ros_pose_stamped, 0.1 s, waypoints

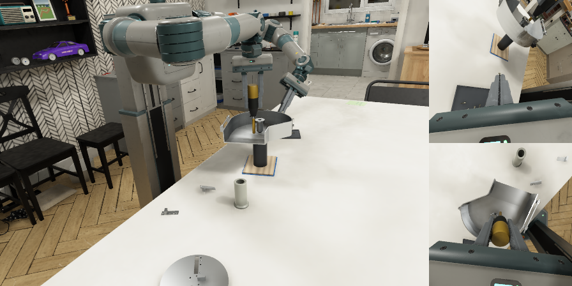R 484 -50 254, 0 1 -100, -89 -46 -1, 36. L 476 241 135, -13 -75 -65, -66 -42 62, 2. Base. Camera 925 -927 563, -52 74 -42, 83 55 -8
right_pose: {position: {x: 0.4836, y: -0.0496, z: 0.2541}, orientation: {x: -0.854, y: 0.520, z: 0.002, w: 0.004}}
right_gripper: {position: 0.0362}
left_pose: {position: {x: 0.4760, y: 0.2411, z: 0.1347}, orientation: {x: 0.837, y: -0.350, z: 0.095, w: 0.410}}
left_gripper: {position: 0.0017}
base: {forward: 0.0000, left: 0.0000, turn_left: 0.000}

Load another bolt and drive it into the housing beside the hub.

right_pose: {position: {x: 0.4828, y: -0.0495, z: 0.2505}, orientation: {x: -0.854, y: 0.519, z: 0.003, w: 0.004}}
right_gripper: {position: 0.0002}
left_pose: {position: {x: 0.4700, y: 0.2317, z: 0.1591}, orientation: {x: 0.720, y: -0.466, z: 0.204, w: 0.472}}
left_gripper: {position: 0.0000}
base: {forward: 0.0000, left: -0.0001, turn_left: -0.001}
